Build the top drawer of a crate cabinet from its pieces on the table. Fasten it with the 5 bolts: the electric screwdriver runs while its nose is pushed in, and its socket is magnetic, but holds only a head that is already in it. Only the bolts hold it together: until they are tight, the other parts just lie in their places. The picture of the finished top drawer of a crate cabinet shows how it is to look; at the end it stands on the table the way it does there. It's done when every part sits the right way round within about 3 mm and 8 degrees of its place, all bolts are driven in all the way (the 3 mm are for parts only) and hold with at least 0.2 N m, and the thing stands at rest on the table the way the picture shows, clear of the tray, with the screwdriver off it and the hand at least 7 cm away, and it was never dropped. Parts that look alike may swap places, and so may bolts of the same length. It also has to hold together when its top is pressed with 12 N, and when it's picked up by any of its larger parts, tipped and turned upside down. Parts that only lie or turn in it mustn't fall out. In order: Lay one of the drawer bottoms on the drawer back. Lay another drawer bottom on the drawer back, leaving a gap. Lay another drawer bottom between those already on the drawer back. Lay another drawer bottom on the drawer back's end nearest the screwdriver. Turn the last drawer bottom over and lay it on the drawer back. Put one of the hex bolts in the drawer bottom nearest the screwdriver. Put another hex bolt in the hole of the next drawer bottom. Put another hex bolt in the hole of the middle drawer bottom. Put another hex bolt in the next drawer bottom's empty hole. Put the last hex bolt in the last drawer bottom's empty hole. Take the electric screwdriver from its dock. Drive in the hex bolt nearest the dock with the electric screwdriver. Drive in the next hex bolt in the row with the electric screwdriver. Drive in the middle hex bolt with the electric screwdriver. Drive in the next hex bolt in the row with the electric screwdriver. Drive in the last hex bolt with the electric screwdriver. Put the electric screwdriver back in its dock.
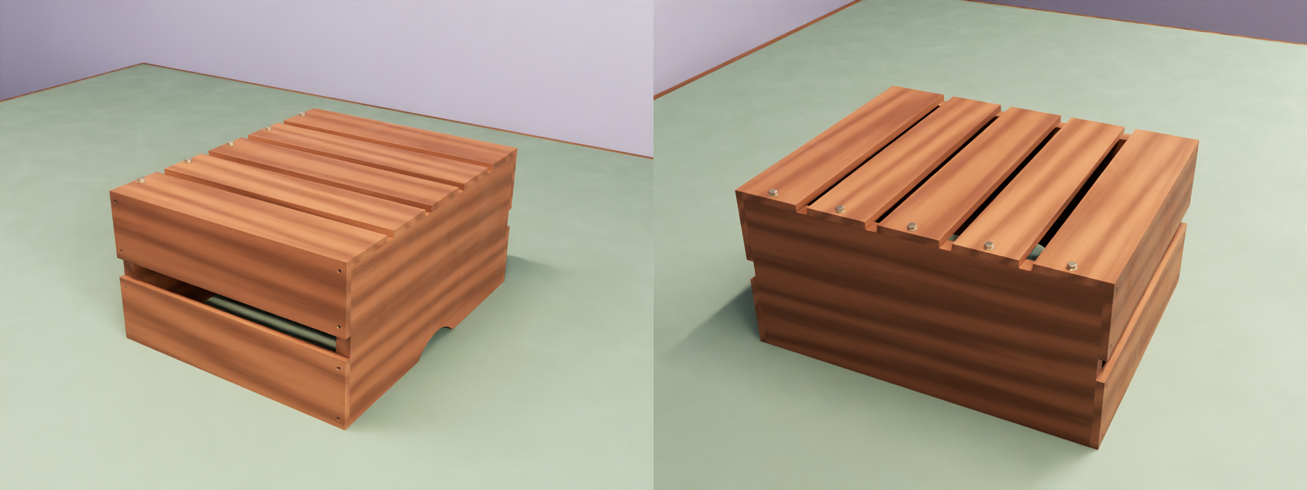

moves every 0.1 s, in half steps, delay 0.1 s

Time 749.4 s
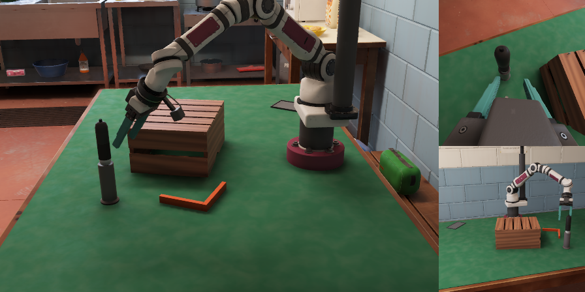C523 R436620526449583524542499591052

R476516499498494499500
R483508507
hold
hold
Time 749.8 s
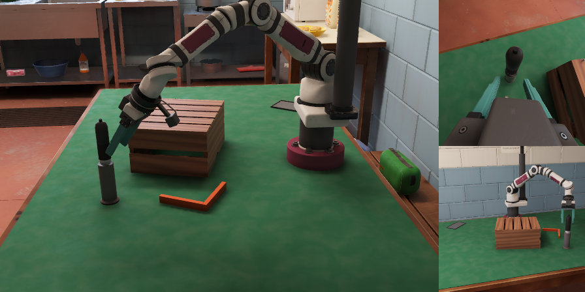C523 R432622526449583523539499592052

hold
hold
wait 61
R496502500500500500494
R487506503
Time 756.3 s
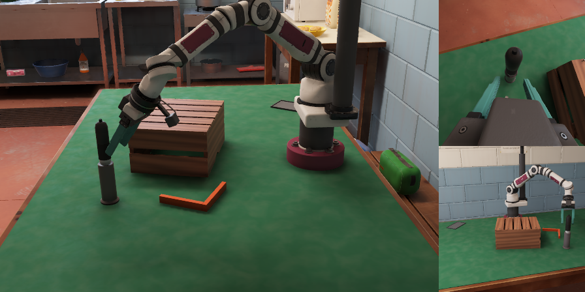C523 R432622526449583522540499592052

R476514508499500502500
R465522516
R460526518
R461524516
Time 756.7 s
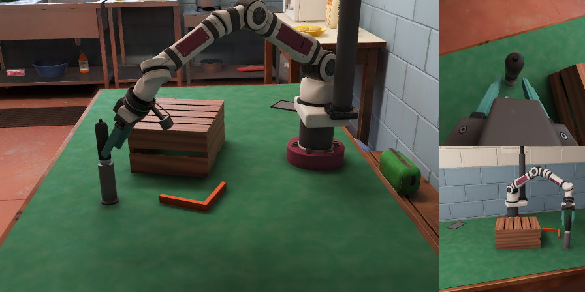C523 R427626528449583522540500592046

R468518511
R478512507
R488506505
hold
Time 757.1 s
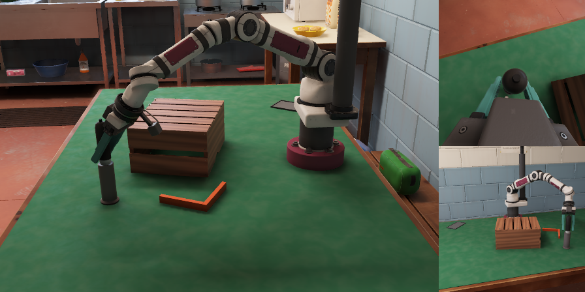C523 R421629530449583522540500592046

hold
hold
hold
R500500500499500502460
R500500500499500502460
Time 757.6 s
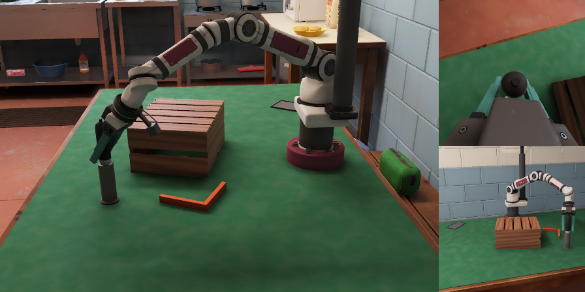C523 R421629530448583522540500592046

R500500500500500500460
R500500500500500500469
hold
hold
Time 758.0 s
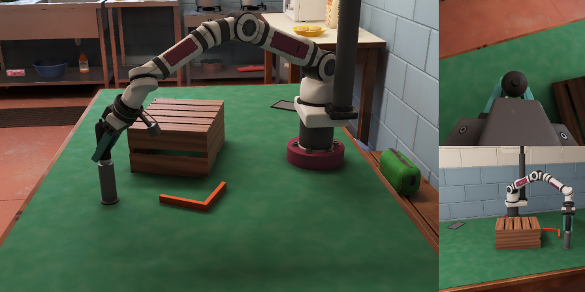C523 R421629530448582522540501592031

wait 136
R501496498
R501484498
R499466497
R498440499
R500424500
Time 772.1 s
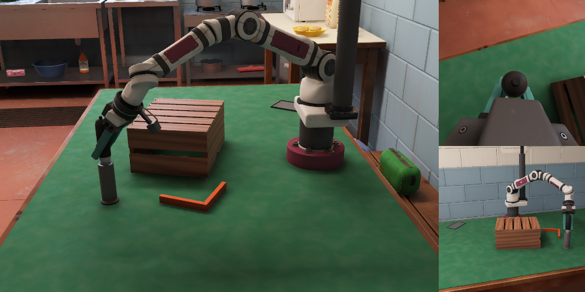C523 R421625530448583522539501592031

R501414503
R500410504
R497406505
R499410515503498499500
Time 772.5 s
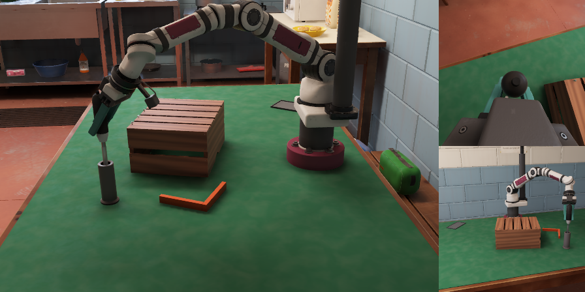C523 R421607531448583521539501592031

R504418540502494501500
R511434566500490500500
R516450587500486500500
R521462596501486498500
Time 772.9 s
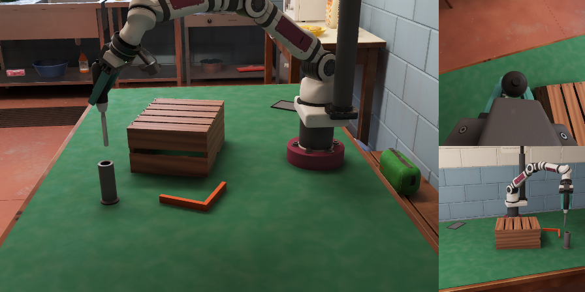C523 R422592540447583518534501594031

R523472601501486498500
R523480601501486498500
R524490602501484498500
R525500600503486499500
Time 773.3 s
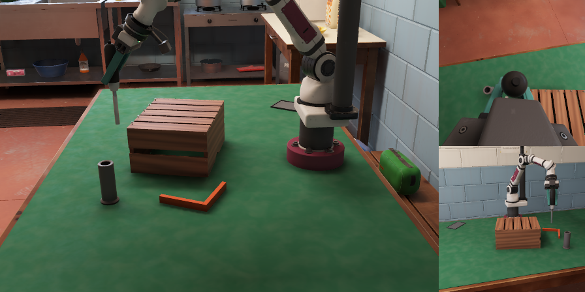C523 R426587561445583512523501597031

R523512592503488499500
R517520572501490498500
R511526539
R506524514
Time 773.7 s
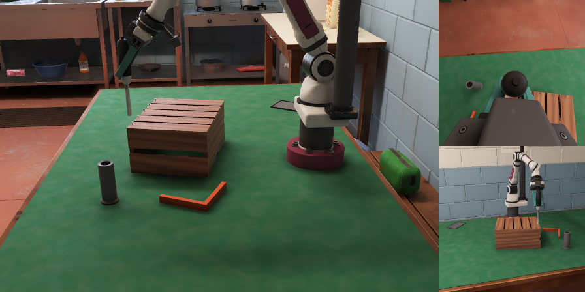C523 R430590578445583507514501599031

R502514501
hold
hold
hold
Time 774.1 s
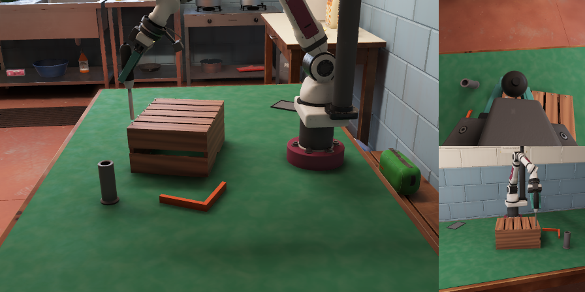C523 R431592578445583507514501599031

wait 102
R500502500
R499506502501500503500
R501508503
R500506500
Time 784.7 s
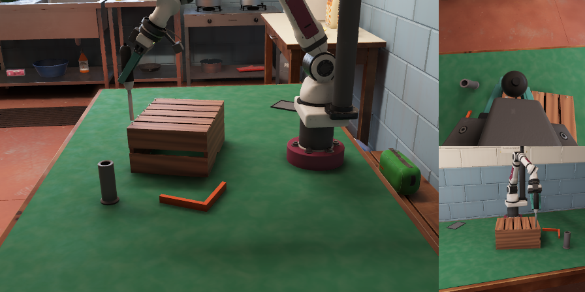C523 R431594578444582508514500599031

R500504500
hold
R500502500
R499504497
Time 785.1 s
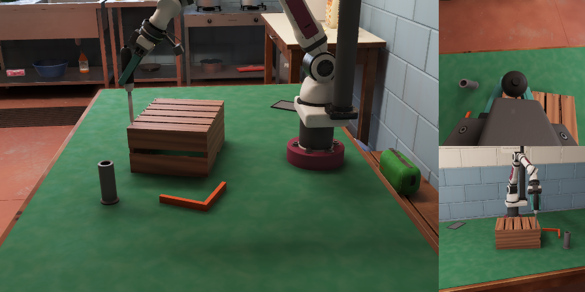C523 R430595578444582508514500599031

R501506498
R501508498
R501512498
R501516498
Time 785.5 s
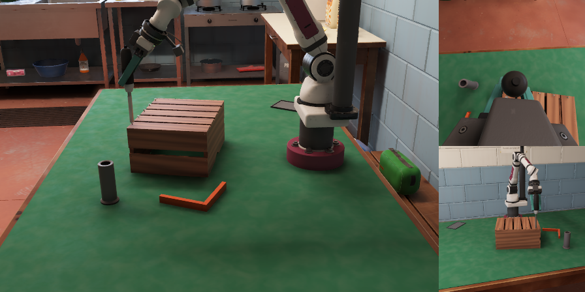C523 R430595578444582508514500599031

hold
R500514500
hold
hold
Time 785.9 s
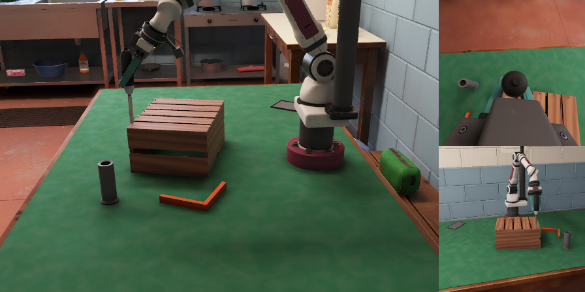C523 R430596578444582508514500599031

R501510503
hold
hold
hold
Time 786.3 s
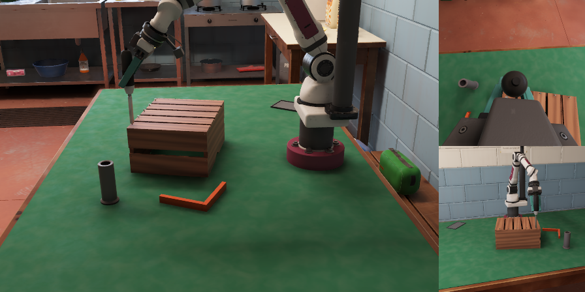C523 R431596578444582507514501599031

hold
R500510500
hold
hold
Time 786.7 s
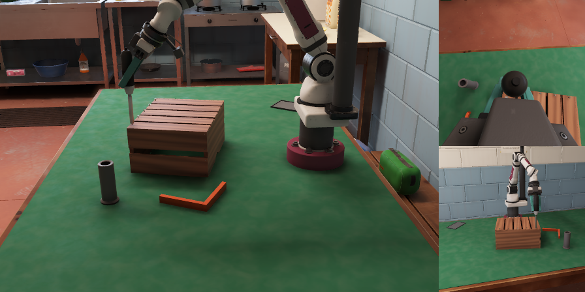C523 R431596578444582508514501599031

R499510502
hold
hold
hold
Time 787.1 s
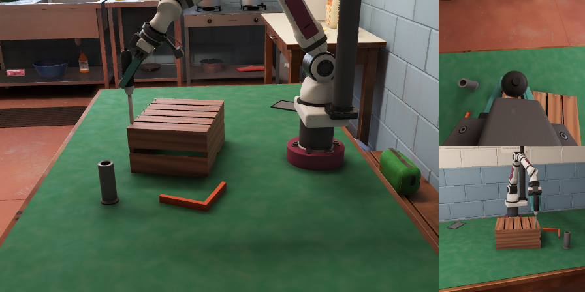C523 R431596578444582507514501599031

R499510502
hold
hold
hold
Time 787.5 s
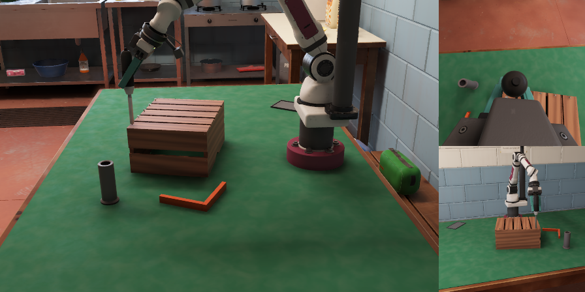C523 R430597578444582507514501599031

R500510500
hold
R497510501
hold
